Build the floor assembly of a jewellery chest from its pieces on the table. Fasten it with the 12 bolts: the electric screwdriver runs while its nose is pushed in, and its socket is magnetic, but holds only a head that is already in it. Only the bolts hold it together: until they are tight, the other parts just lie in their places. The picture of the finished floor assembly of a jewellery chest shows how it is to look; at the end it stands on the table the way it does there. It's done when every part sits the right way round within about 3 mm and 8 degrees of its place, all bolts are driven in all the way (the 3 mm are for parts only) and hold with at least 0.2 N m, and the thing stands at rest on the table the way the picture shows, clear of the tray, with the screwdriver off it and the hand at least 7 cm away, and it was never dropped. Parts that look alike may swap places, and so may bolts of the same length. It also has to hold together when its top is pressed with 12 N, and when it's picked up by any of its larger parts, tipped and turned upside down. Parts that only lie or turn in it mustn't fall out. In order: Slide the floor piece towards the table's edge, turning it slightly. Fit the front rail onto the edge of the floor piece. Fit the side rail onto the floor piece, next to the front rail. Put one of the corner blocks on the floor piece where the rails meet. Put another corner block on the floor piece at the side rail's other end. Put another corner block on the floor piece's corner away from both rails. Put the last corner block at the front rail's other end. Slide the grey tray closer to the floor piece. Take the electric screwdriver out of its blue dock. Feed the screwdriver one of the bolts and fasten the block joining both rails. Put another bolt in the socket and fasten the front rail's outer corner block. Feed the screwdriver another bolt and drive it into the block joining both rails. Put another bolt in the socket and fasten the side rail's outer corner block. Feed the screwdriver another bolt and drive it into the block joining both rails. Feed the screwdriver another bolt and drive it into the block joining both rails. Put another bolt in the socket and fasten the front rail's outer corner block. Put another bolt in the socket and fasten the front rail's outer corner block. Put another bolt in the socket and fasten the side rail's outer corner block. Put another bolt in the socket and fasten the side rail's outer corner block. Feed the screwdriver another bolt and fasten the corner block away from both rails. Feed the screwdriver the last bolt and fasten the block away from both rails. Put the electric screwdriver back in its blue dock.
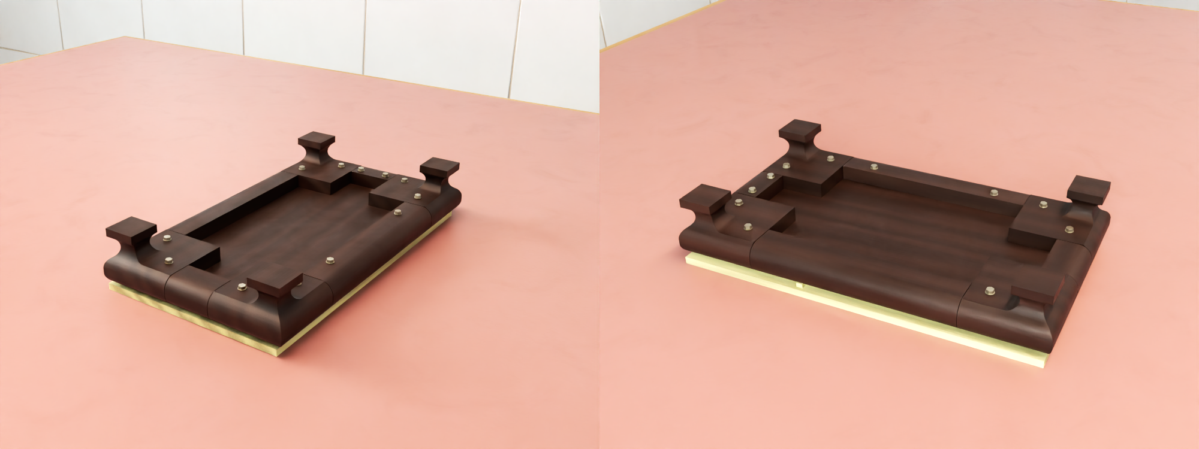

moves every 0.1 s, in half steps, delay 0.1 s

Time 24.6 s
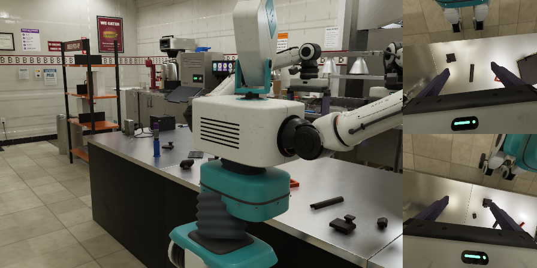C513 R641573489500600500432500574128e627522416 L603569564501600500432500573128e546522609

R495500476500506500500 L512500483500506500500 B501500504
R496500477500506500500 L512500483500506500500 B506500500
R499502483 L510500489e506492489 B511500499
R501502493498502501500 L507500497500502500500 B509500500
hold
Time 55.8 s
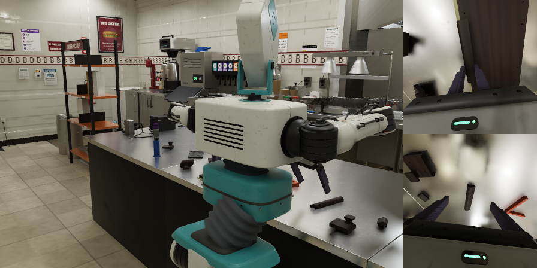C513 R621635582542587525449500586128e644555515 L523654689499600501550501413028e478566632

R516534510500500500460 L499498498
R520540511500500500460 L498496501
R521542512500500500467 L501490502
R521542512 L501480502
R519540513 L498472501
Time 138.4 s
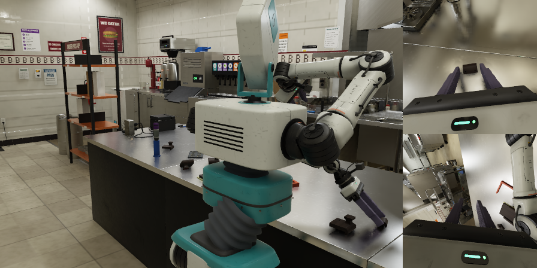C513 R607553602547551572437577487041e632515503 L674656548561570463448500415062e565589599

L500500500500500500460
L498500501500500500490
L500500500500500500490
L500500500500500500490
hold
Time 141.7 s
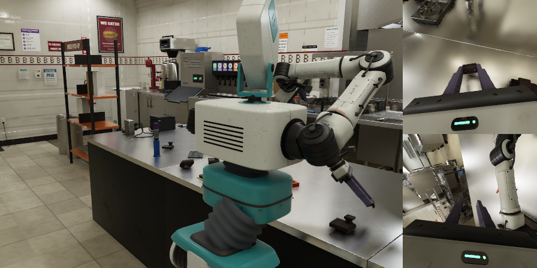C513 R607553602547551572437577487041e633515503 L669643567560574470458497409042e558579612

L471476590500484509500
L466478590500484511500
L462480590500484511500
L461480588500484509500
L461482588500484509500
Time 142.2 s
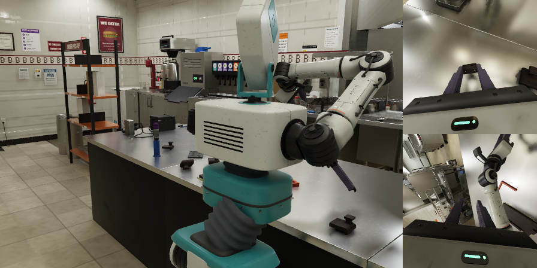C513 R607553602547551572437577487041e632515503 L660637592558579479473494404042e548572622

L459484589500486509500
L456486586500486509500
L455488584501484508500
L454490582501484508500
L451492581500484509500
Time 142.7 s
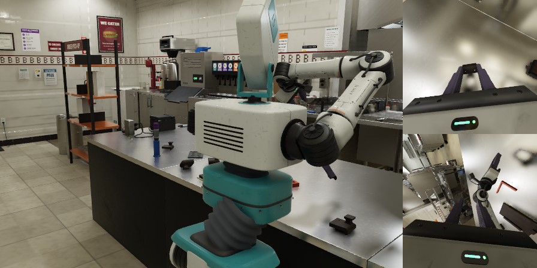C513 R607553602547551572437577487041e632515503 L648633616554583487488492401042e537568629

L448494583500484509500e465482514
Re499496503 L446494584500484511500
L443496583500484511500
L440500580500484509500e461490511
Re500500500 L439496578501484508500
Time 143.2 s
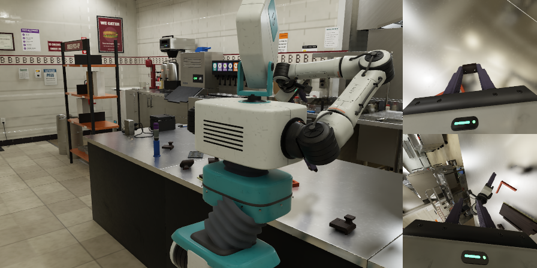C513 R607554602547551572437577487041e633515503 L633631638548588495504492400042e526565633

L440504576501484508500e468492508
Re497506499 L439510574500484511500
L437506575500484509500e472492506
L433514570500484509500
L434508572501484508500
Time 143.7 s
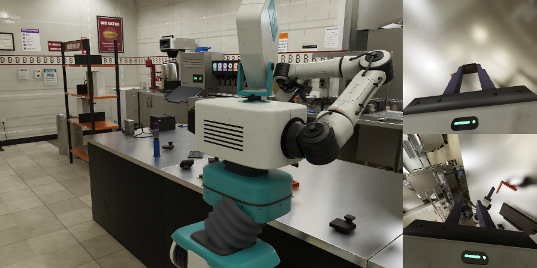C513 R607554602547551572437577487041e633515503 L616633659541591502520493402042e517563636

L429514567500484511500
L429512565500484509500
L428514564501484508500
L425516563501484508500
L426520560500486509500
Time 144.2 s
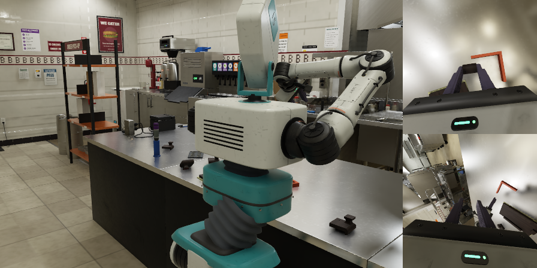C513 R607553602547551572437577487041e633515503 L597635678533594507535495406042e509563637

L426522555500484509500
L430524549500484509500
L438524543501488508500
L454524534501492506500
L471520522502494504500
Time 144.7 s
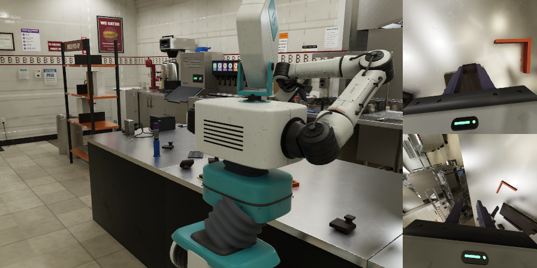C513 R607553602547551572437577487041e633515503 L577642692524596511547498412042e504565637

L483512512501496502500
hold
L498502501
hold
hold
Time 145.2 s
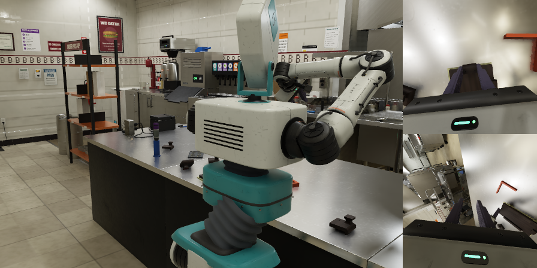C513 R607553602547551572437577487041e633515503 L573645696522597512550499414042e504566637

hold
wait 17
L500506500
L500514500
L500522500
L500524500502500499500
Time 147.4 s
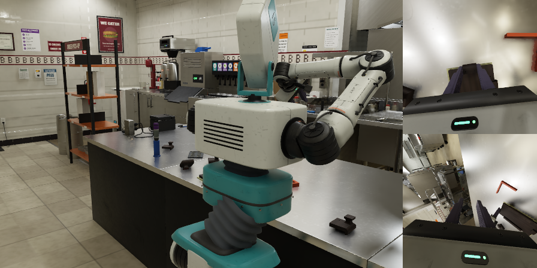C513 R607553602547551572437577487041e633515503 L573647696522597512550499413042e504567636

L501524502
L500520500
L499514498
L499508498
L497504497
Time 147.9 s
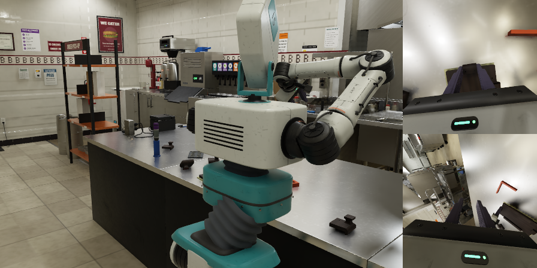C513 R607553602547551572437577487041e633515503 L573652696522597513550500413042e504570636

L495502498
L497502499
hold
L500502500
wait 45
R502500499500502500500
R506502493505508502500
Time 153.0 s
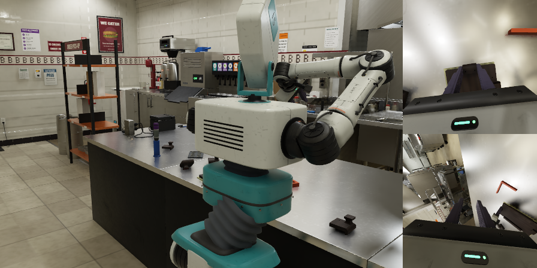C513 R607553602547551572437577487041e633515503 L572652695522597513550500413042e504570636

R510504489511516504500 L500502500500500500516
R515508480517526508500 L500500500
R519510474520534511500
R522510470523540512500
R525512467525544511500 L500498500
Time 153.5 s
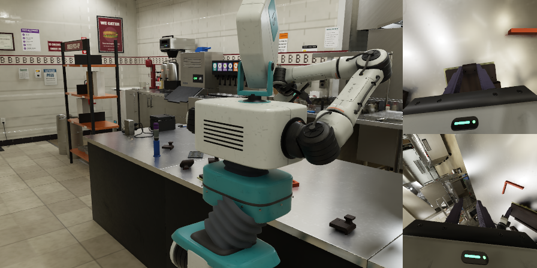C513 R611555598557545568432573509041e631514505 L572652695522597513550500413046e503570636

R524512465525544511500e472496521 L498492501
R524512465525544513500e461480511 L497486499e494486501
R524512465527544512500e452468506 L495474498
R523512463527544512500e450466505 L494462492
R523512463525544513500e449468503 L493454479
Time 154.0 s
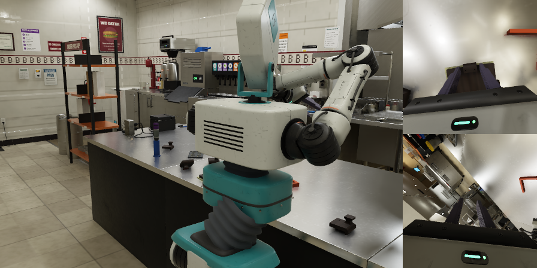C513 R618558588578538550438558553041e621510509 L571649695522597513550500414058e502567636

R521512464525544513500e448470502 L495448465499500503500
R519514465525542513500e450474501 L498446448498502505500
R518514463526542514500e452478500 L503448435496502506500
R520514462526544514500e461486502 L504448426494502507500
R518514463525544513500 L504448421494502507500
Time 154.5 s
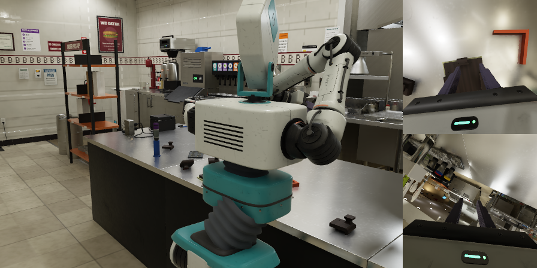C513 R624561578589538525461534586041e608502510 L571635684520597512549501413058e494561636

R518516463525542513500e488502508 L506450422494502507500
R518518463525542513500e483494501 L506450422494502507500
R517516464527544512500 L504448421494504507500
R515516465527544512500 L503448420494504507500
R515520465526542514500 L507450418494502507500
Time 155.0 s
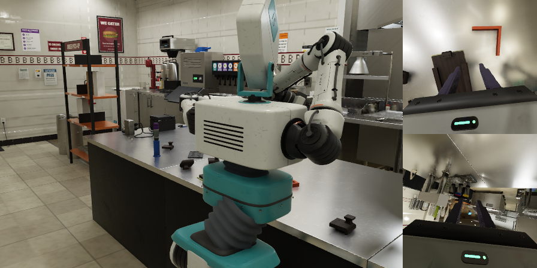C513 R629566568589546498499507600041e603502511 L572621662514599508548500412058e490555635

R515518465526542514500e517502494 L507452418494502507500
R514518463525544513500 L507452418494502507500
R513518466525544513500 L505452419494502507500
R513518466525542513500 L507452418495502509500
R514518467527542512500 L509452419495504509500
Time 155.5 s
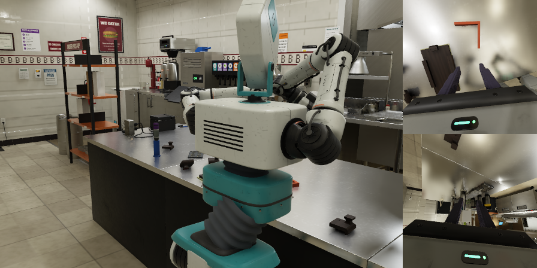C513 R632571558577560477540485591041e609503510 L573607640508600504546500411058e493550635

R512518468525542513500 L509452419494504507500
R513518470525542513500 L508452422496502506500
R513518470525544513500 L506452427496502506500e533464491
R511518471525544513500e528498465 L503456435496502506500
R509518472527542512500 L501466449495502504500
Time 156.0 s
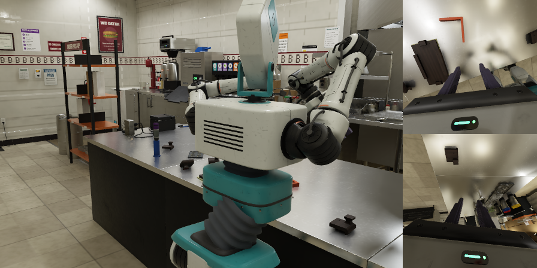C513 R636576549556575466574472561041e618504503 L575594619502600502544500410058e502542634

R507516473527542512500 L502478466
R509518472525542513500 L501488484
R512518473525542513500 L500496496499500503500
R513518475525544513500e544512443
R511518475525544513500
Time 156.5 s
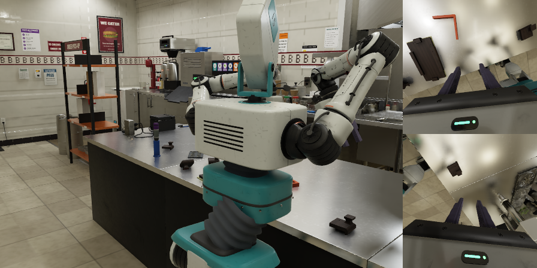C513 R638581541533589469594472518041e627503491 L575588611500600500543500410058e505538633

R511518475525542513500
R512514477527542512500
R512514477527542512500
R512512479525542513500e537532426
R511512480523540512500
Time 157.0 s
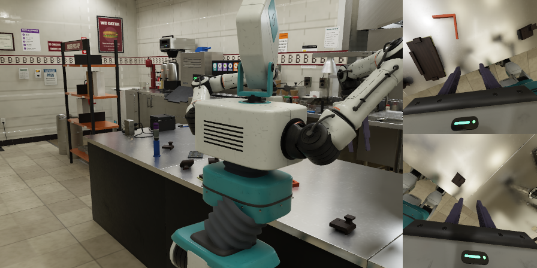C513 R641586534511598484595485472041e637507472 L575589611499600499543500410058e506538633

R511512482520536511500e529538434
R507508486517526508500e525540445
R506506489511518506500
R505504496505510502500
L500500500
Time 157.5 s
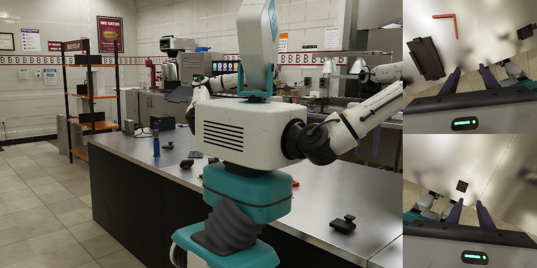C513 R644588530500600500583500444041e644517456 L575589610499600499543500410058e506538633

R498500501
hold
hold
E495500
E474500
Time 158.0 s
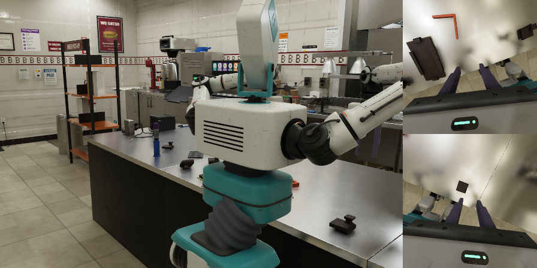C513 R644588530500600501582500443041e644517455 L575589610499600500543500410058e506538633

E442500
E409500
E389500
E387500
E404500
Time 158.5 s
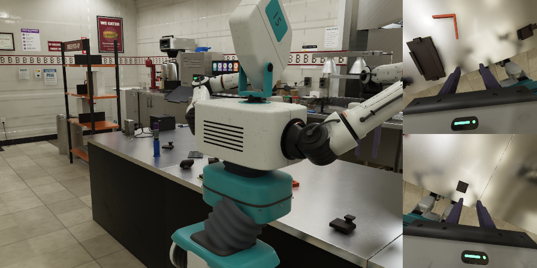C513 R644588530500600501582500443041e644517455 L575589610499600500543500410058e506538633

E436500
hold
hold
hold
hold
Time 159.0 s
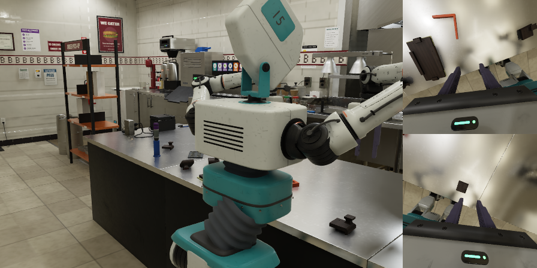C513 R644588530500600501582500443041e644517455 L575589610499600500543500410058e506538633

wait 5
R499500502 L499500502 B500500503
R499500506500498500500 L494500504500498500500 B500500510
R497500514500496500500 L486500506500496500500 B500500517
R493500521500494500500 L480500508500494500500 B500500523
R492500523500494500500 L478500507500494500500 B500500530
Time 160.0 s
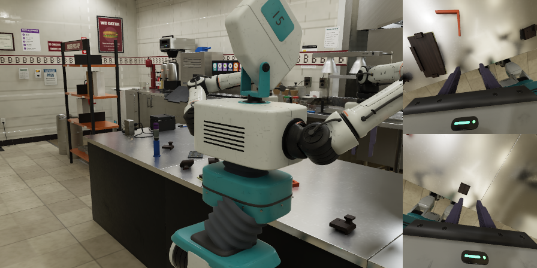C513 R642588536500600501585501448041e646517460 L569589613499600500548500412058e501538632

R493500521500494500500 L478500506500494500500 B500500536
R492500521500494500500 L476500505500494500500 B500500542
R492500521500496500500 L478500505500494500500 B500500548
R491500520500496500500 L478500504500496500500 B500500554
R491500518500494500500 L478500503500496500500 B500500559
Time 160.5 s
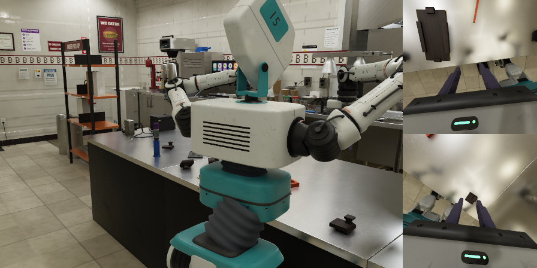C513 R633588558499600500594501467041e650516483 L546589618500600500566500425058e477540625

R492500517500494500500 L480500502500494500500 B500500564
R490500515 L483500501 B500500568
R489500511501496499500 L484500499500496500500 B500500571
R491500511 L486500497 B500500574
R492500509501496502500 L487498497500496500500 B500500578
